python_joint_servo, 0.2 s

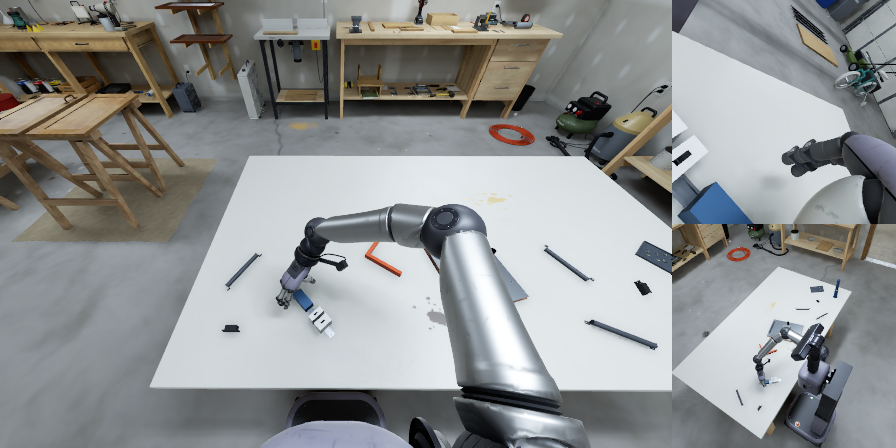R joints 96 9 55 82 -32 -51 -93, 398 101 829, 1 0 -100, -69 73 -1, 81, tips 13 -10 103, 20 89 104, 5 89 105, -9 34 61. Torso joints 769. Base. Head 0 50. Camera 129 -1 1438, 65 0 -76, 0 -100 0
arm.servo_j([1.683, 0.163, 0.964, 1.436, -0.565, -0.883, -1.628])
arm.gripper.move(0.081)
arm.move_thumb(0.013, -0.010, 0.103)
arm.move_index(0.020, 0.089, 0.104)
arm.move_middle(0.005, 0.089, 0.105)
arm.move_ring(-0.009, 0.034, 0.061)
torso.move(0.769)
base.move(0.000, 0.000, 0.000)
head.move(-0.001, 0.866)

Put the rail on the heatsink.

arm.move_ring(-0.009, 0.033, 0.057)
